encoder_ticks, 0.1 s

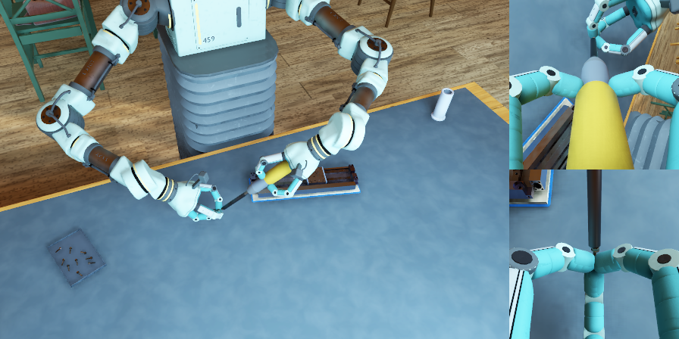R joints 49 52 -65 95 -91 55 -128, 519 -161 52, 20 74 -64, 76 -53 -38, 0, tips 0 -8 133, 5 4 133, -8 5 130. L joints 80 21 -87 70 -73 73 -90, 549 -45 158, -20 -74 -64, -16 -62 77, 24, tips 0 23 132, 17 -9 132, -16 -9 132. Torso joints 334. Base. Camera 1218 -331 986, -63 24 -73, 36 93 0
2610,2636,1313,3129,1012,2673,591,0,0,-8,133,5,4,133,-8,5,130,2958,2288,1053,2844,1223,2875,1021,24,0,23,132,17,-9,132,-16,-9,132,334,0,0,2048

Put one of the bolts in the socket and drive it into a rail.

2610,2634,1312,3130,1009,2671,594,0,0,-4,130,3,-2,129,-8,5,130,2958,2288,1053,2845,1222,2875,1022,9,0,8,123,-3,5,113,1,1,119,334,0,0,2048
